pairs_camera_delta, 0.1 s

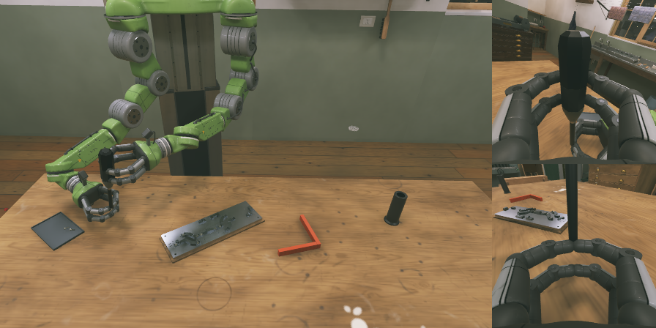R -414 151 951, 81 50 -29, -54 46 -71, 0, tips 18 -6 130, 18 6 131, -18 5 130, -18 -5 130. L -376 17 838, -74 40 -54, -66 -60 45, 27, tips 18 21 146, 18 -22 146, -18 -22 145, -18 21 145. Base. Camera 717, 1 -84 -55

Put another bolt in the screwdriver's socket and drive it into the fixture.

R: position x=+0 y=+0 z=-1 thumb thumb_x=+0 thumb_y=+11 thumb_z=-7 index index_x=+0 index_y=-19 index_z=-15 middle middle_x=+0 middle_y=-17 middle_z=-12 ring ring_x=+0 ring_y=+17 ring_z=-12 | L: position x=-1 y=+3 z=+3 rotation rx=+0.1 ry=+0.2 rz=-0.1 grip=-15 thumb thumb_x=+0 thumb_y=-31 thumb_z=-16 index index_x=+1 index_y=+43 index_z=-24 middle middle_x=+0 middle_y=+41 middle_z=-22 ring ring_x=+0 ring_y=-42 ring_z=-26
